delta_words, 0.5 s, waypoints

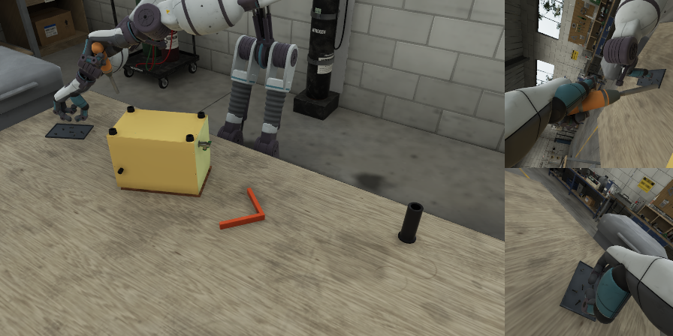R -653 801 1409, 0 100 -1, -99 0 15, 2, tips 24 41 133, 27 74 135, 8 54 93. L -477 524 1197, -52 75 -42, 81 28 -51, 0, tips 83 -118 98, 31 -43 95, 8 -43 81. Base. Camera 856, 0 58 81, 100 0 0

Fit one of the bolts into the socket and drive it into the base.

R left 1 tipaway 0 open 1t500500500i500500500m500500500 L left 25 down 31 away 8 tipaway 2 cw 9 tipleft 3t501501501i500500491m500495492 B500500500
